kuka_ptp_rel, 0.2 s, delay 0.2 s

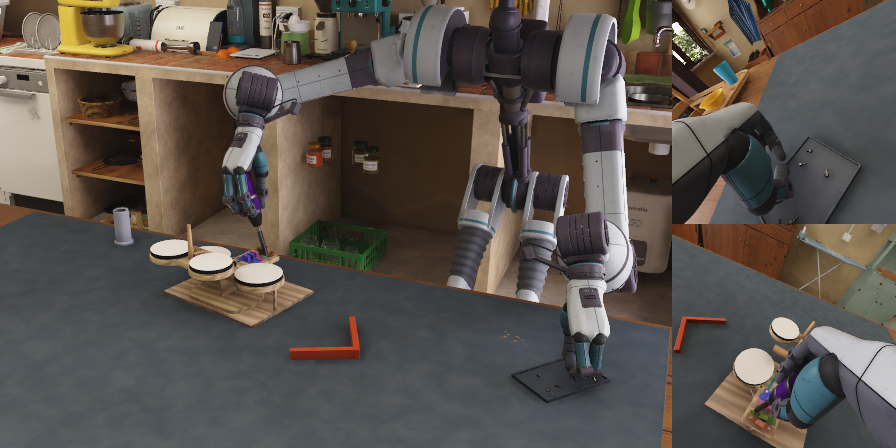R joints 51 71 -17 120 62 -76 44, 641 -399 954, -9 16 -98, 99 -11 -10, 24, tips 21 35 153, 33 78 154, 9 82 154. L joints 46 13 0 108 -3 -90 28, 753 330 789, 4 -2 -100, -88 -47 -3, 0, tips 24 -45 133, 27 -72 135, 8 -54 93. Torso joints 419. Base. Camera 2017 472 1547, -84 -41 -37, -44 90 0

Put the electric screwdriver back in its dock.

R: PTP_REL {A1 -1.57, A2 0.84, A3 1.24, A4 -1.45, A5 5.35, A6 3.75, A7 -9.20}
R: GRIP(9.0)
